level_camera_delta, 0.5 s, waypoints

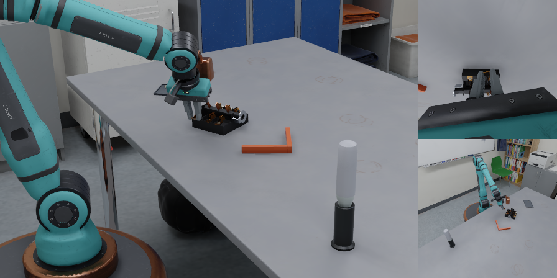R -63 698 1789, 10 92 38, -96 -2 30, 14. Base. Camera 764, -1 40 92, 100 3 0

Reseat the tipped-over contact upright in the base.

R510525456550455494497 B500500500
